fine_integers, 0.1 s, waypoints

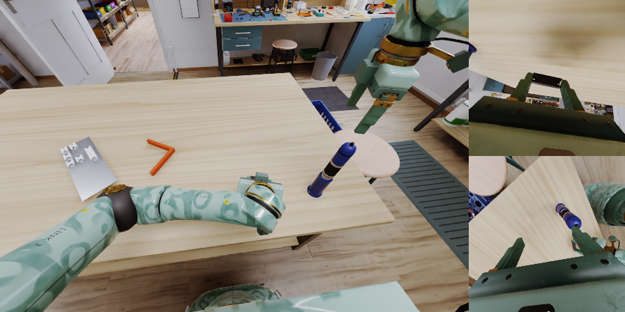R 470 -339 273, 0 0 -100, -94 35 0, 95. L 436 -118 59, 68 -21 -71, 30 95 0, 55. Base. Camera 179 -9 520, 62 -8 -78, -12 -99 0
47035,-33857,27300,-17940,25778,-66,9466,43633,-11803,5914,3576,23336,-1435,5548,0,0,0

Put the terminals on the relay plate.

46953,-33828,27234,-17970,25749,-76,9466,44531,-7495,5565,4246,24443,-1461,4541,46,35,0
